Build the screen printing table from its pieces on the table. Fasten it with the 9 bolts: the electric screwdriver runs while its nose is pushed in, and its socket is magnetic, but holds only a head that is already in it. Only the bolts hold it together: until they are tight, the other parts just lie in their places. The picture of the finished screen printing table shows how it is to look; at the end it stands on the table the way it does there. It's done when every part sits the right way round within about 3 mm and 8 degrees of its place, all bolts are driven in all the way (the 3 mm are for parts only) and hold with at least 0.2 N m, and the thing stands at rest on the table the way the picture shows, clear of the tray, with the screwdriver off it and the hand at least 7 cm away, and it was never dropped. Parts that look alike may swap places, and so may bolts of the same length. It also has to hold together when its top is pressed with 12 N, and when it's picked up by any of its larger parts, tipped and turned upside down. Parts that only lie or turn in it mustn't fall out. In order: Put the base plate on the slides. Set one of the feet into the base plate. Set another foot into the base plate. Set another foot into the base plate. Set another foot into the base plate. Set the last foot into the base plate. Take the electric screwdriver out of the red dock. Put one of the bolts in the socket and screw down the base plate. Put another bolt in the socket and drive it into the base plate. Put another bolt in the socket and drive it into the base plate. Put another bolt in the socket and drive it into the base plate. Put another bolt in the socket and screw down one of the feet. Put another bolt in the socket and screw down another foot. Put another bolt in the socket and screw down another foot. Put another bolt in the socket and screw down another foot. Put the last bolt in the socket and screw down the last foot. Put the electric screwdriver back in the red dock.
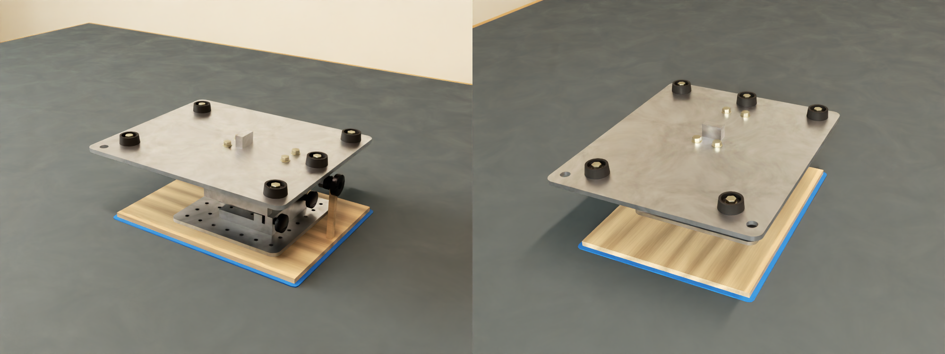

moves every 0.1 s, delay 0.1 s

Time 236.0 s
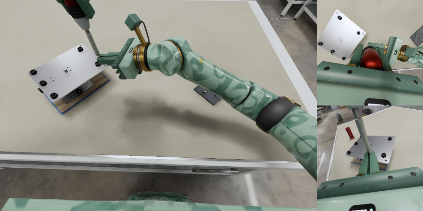C559 R448575335407528524524497597003e568580293 L456546339509595528595500468036e389518292

L499499499500482500500
L499500499500482500500
L499499499500481500500
L499498499500483500500
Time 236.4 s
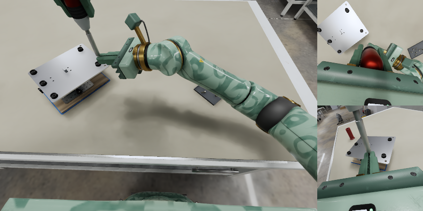C559 R448574335407528524524496597003e568580293 L455547339501595530600500496036e391513292

hold
L500499499500502500500
L500500499500507500500
L501499499500508500500
